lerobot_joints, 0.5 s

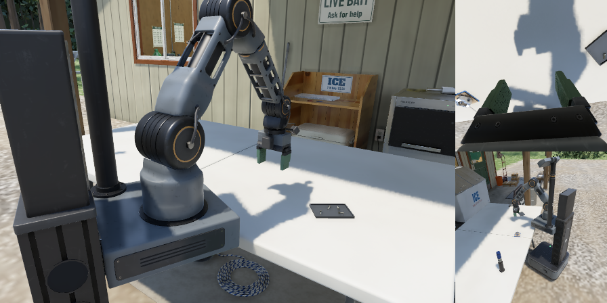R joints -21 29 112 0 39 0, 454 154 113, -1 0 -100, 36 -93 0, 80. Torso joints 480. Base. Camera -129 -619 475, 45 84 -32, 88 -47 0
{"j1.pos": -21.3, "j2.pos": 29.0, "j3.pos": 112.0, "j4.pos": 0.4, "j5.pos": 39.0, "j6.pos": 0.4, "grip.pos": 85, "t1.pos": 480.0, "forward.pos": 0.0, "left.pos": 0.0, "turn_left.pos": 0.0}

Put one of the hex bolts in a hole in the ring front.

{"j1.pos": -15.8, "j2.pos": 29.0, "j3.pos": 112.1, "j4.pos": 0.3, "j5.pos": 39.0, "j6.pos": -0.3, "grip.pos": 85, "t1.pos": 480.0, "forward.pos": 0.0, "left.pos": 0.0, "turn_left.pos": 0.9}
